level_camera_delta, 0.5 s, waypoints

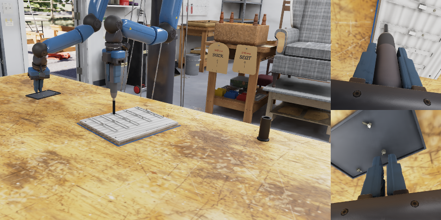R -645 453 1591, -22 95 23, -76 -2 -65, 10. L -204 309 1296, 0 100 0, 75 0 -67, 31. Base. Camera 1244, 2 32 95, 100 -5 0

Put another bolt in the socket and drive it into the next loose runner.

R500495507495542496499 L499476500500500500469 B500500500
